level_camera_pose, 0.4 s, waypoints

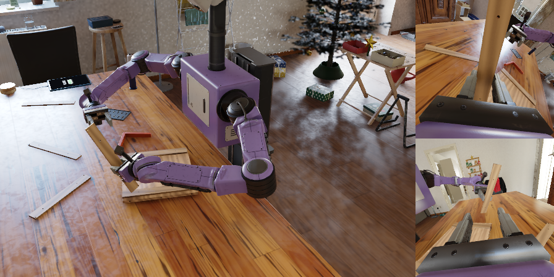R -417 771 1383, 44 0 -90, -90 0 -44, 57. L -306 802 1143, -62 40 67, 63 -27 73, 36. Base. Camera 987, 0 52 86, 100 0 0
R396693596544500410410500456057 L423701536438540567563473573036 B500500500

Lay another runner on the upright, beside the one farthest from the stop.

R400686587 L419696548445517582581486557025
